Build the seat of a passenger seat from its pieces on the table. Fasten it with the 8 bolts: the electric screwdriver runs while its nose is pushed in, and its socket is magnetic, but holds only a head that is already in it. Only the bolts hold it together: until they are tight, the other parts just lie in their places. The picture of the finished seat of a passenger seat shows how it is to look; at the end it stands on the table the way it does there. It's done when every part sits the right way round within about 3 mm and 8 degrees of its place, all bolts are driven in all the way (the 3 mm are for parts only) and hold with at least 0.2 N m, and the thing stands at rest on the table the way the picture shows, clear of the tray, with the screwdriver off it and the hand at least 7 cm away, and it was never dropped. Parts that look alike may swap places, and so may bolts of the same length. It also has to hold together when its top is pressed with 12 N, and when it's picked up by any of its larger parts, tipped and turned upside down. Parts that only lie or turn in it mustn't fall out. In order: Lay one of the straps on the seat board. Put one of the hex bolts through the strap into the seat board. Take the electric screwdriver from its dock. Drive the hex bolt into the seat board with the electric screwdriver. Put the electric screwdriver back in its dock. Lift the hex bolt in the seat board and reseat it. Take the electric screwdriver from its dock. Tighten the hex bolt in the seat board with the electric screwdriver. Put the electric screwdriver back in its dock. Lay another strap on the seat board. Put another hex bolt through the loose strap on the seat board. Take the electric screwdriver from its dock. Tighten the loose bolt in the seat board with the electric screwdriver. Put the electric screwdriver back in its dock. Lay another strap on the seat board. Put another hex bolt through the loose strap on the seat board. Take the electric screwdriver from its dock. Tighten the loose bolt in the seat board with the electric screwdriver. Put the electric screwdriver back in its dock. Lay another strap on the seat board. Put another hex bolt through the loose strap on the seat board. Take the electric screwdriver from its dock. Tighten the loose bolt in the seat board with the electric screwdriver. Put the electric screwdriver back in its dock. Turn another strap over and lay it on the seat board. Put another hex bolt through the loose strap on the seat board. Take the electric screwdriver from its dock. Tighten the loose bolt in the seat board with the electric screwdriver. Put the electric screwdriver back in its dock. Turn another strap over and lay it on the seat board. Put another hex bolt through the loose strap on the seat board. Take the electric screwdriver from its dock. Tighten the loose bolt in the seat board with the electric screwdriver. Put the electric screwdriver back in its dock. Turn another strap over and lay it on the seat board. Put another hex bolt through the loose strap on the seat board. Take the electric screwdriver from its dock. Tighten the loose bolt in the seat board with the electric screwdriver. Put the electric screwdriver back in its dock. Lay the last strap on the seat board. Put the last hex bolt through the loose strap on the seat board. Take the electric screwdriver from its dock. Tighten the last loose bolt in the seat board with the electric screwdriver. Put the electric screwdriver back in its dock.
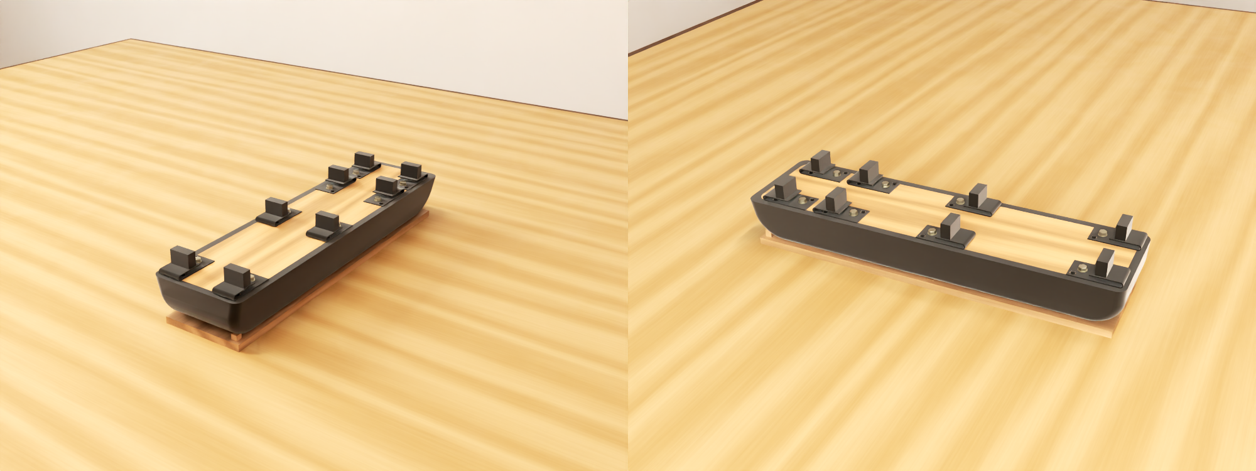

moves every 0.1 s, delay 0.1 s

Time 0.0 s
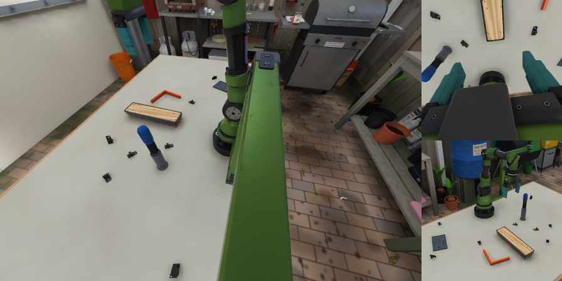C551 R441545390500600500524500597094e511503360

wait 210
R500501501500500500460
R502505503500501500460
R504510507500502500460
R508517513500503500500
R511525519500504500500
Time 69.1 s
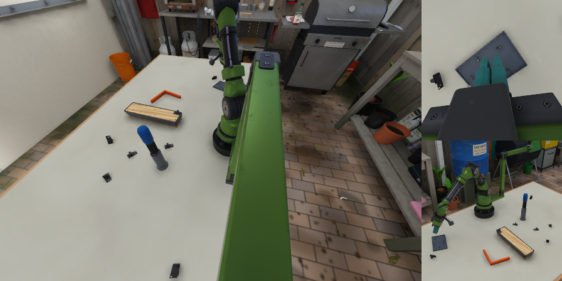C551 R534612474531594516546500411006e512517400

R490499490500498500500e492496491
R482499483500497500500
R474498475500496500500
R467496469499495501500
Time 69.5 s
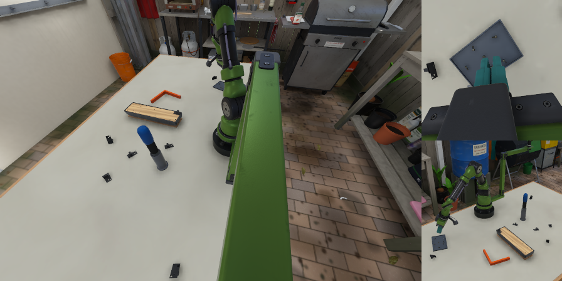C551 R527612469530594517549500413006e509515396

R462495466499494501500
R460497464499493500500
R461498463500493500500
R462499462500494500500
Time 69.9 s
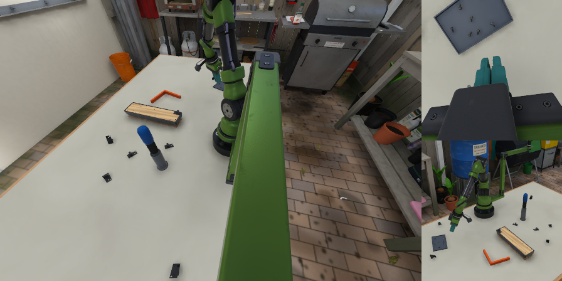C551 R511610454528594519557500418006e506509384

R462499461499494500500
R461499463499494500500
R460499464499493501500
R459501463499493501500
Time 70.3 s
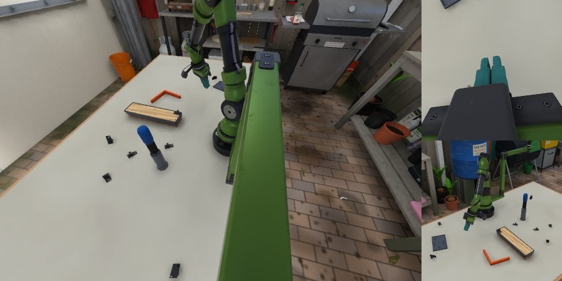C551 R494610438526594522565500424006e506506373

R459502461500493500500
R460502461500494500500
R460502461500494500500
R459503463500493500500
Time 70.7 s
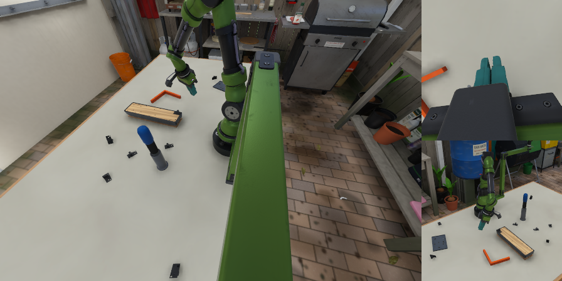C551 R476610421523594524572500431006e505505367

R460504464500493500500
R462506464499494500500
R464507465499494500500
R467507468500494500500
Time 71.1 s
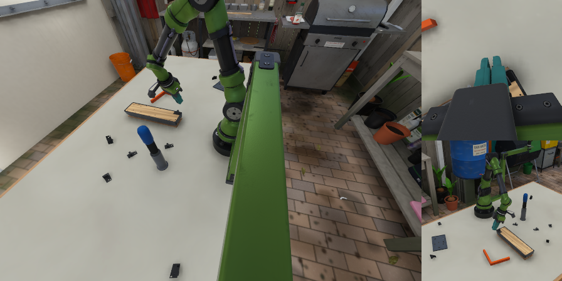C551 R458613405521594527579500438006e499506364

R471506474500495501500
R478505481500496500500
R484505486
R488504489500498500500
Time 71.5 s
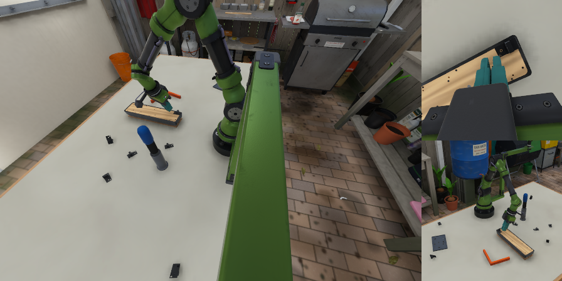C551 R447615395519594528583500444006e492509362

R490503491
R491503492500498501500
R491504493
R492506493500499500500
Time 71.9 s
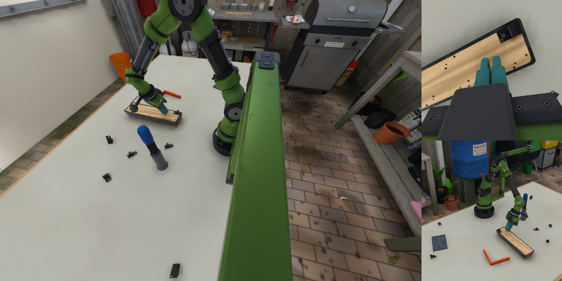C551 R442617390518594529584501446006e488511361

R494507494
R498508497500499500500
R500508499500499500505e496503504
R500505500500500500500
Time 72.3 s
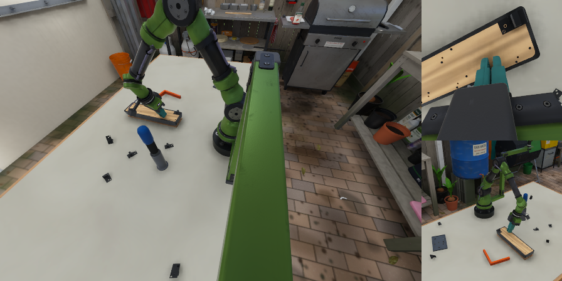C551 R441620389518594529585500447006e485512361

hold
hold
hold
hold
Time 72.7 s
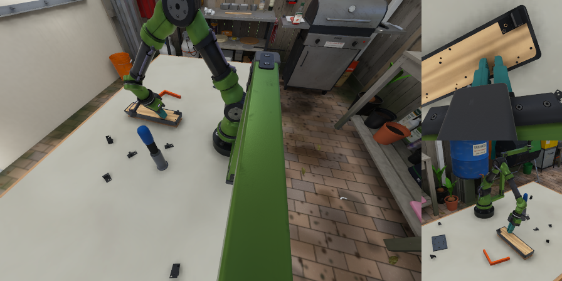C551 R440621389518594529584500446011e485512362

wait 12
R500499500502500499500
R500498500505500497500
R499497499510500494500
R499497497514500491500
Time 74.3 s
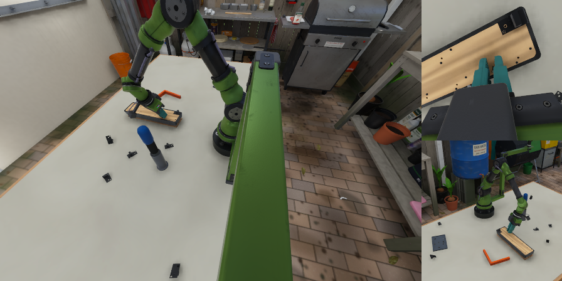C551 R440620389523590536584500446011e482514359

R498497497518500489500
R499497498521500487500
R499498498522500486500
R498498498521500487500
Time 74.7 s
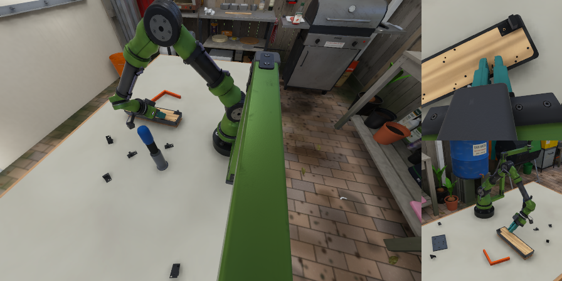C551 R440619388536574557584500446011e475519352

R498499498521500487500
R498499498520500487500
R499500499517499489500
R500500499513500492500
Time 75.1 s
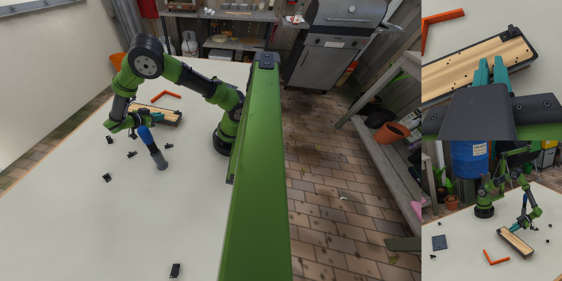C551 R439618387548545575584500446011e463532341

R500501500508500496500
R500501501503500498500
R501501501
hold
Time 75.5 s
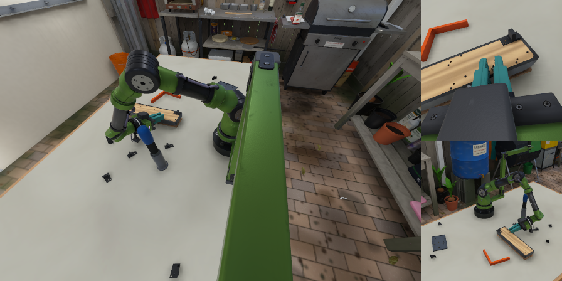C551 R439619387550534579584500446011e460539336

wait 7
R500500500500500500497
R500500500500500500505
hold
hold
hold
hold
